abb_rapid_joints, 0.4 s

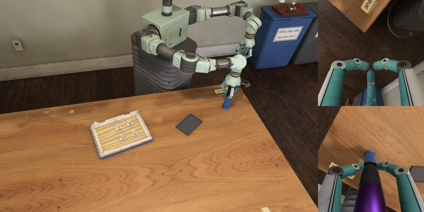R joints 93 6 -96 66 -120 105 -42, 582 -9 119, 2 -2 -100, -38 -93 1, 33, tips 0 -27 144, 22 10 145, -20 10 144. L joints 98 58 -89 107 -124 118 -132, 465 322 177, 0 0 -100, -79 -62 0, 12, tips 0 14 133, 12 -7 132, -12 -7 133. Torso joints 288. Base. Camera 1026 -1100 1165, -47 49 -73, 71 70 2
T_ROB_R: MoveAbsJ [93.5,6.4,-95.6,66.0,-119.7,105.3,-41.8], vmax, fine, tool0;
T_ROB_R: g_MoveTo 32.5;
T_ROB_R: Set_thumb [0.0,-26.9,144.4];
T_ROB_R: Set_index [21.5,9.9,145.1];
T_ROB_R: Set_middle [-19.7,10.3,144.4];
T_ROB_L: MoveAbsJ [97.5,58.0,-88.5,107.1,-124.2,118.4,-132.3], vmax, fine, tool0;
T_ROB_L: g_MoveTo 11.9;
T_ROB_L: Set_thumb [0.0,14.1,132.7];
T_ROB_L: Set_index [11.7,-6.8,132.3];
T_ROB_L: Set_middle [-12.3,-7.1,132.6];
Set_torso [287.9];
Set_base [0.0,0.0,0.0];

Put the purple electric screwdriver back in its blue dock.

T_ROB_R: MoveAbsJ [93.2,6.4,-95.7,65.8,-119.8,105.2,-41.8], vmax, fine, tool0;
T_ROB_R: g_MoveTo 58.2;
T_ROB_R: Set_thumb [0.0,-36.9,146.4];
T_ROB_R: Set_index [32.5,17.9,146.1];
T_ROB_R: Set_middle [-32.8,18.6,145.9];
T_ROB_L: Set_thumb [0.0,14.2,132.8];
T_ROB_L: Set_index [11.8,-6.9,132.2];
T_ROB_L: Set_middle [-12.4,-7.0,132.5];
Set_base [0.0,-0.1,0.0];
